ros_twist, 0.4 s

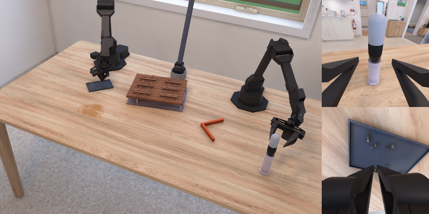R 308 -374 39, -18 -29 -94, 91 -42 -4, 6. L 525 666 142, 92 -27 -29, -28 -96 0, 62. Camera 1721 614 1085, -74 -31 -59, -42 91 4

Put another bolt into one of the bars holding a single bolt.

right_twist: {linear: {x: 0.037, y: 0.174, z: 0.080}, angular: {x: 0.70, y: 0.06, z: 0.42}}
right_gripper: {position: 0.000}
left_twist: {linear: {x: 0.000, y: 0.000, z: 0.000}, angular: {x: 0.00, y: 0.00, z: 0.00}}
left_gripper: {position: 0.062}
